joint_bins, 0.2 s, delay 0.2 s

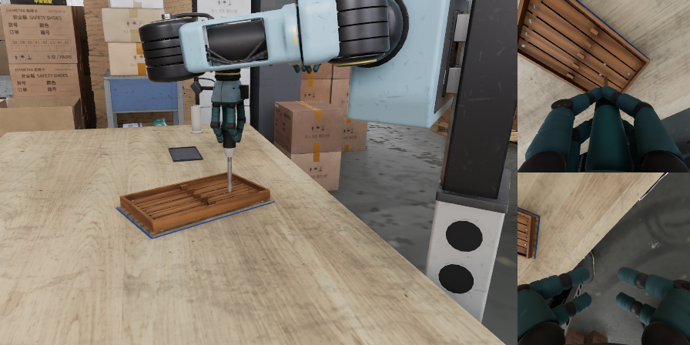R joints 77 79 -59 117 -84 107 -51, 395 -341 278, 0 0 -100, 1 -100 0, 30, tips 19 -23 109, 19 23 109, -19 23 109, -19 -23 109. L joints 81 23 -85 101 -97 93 -1, 424 26 162, -2 0 -100, 21 -98 -1, 0, tips 22 3 129, 19 -7 131, -19 -1 128, -19 9 132. Torso joints 684. Base. Camera -132 851 411, 47 -82 -32, -86 -50 2

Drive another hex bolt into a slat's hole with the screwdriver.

128 128 128 128 128 128 128 69 128 128 128 128 128 128 128 128 128 128 128 128 126 128 130 130 125 129 194 0 128 128 128 128 128 128 128 128 128 128 128 128 128 128 128 128
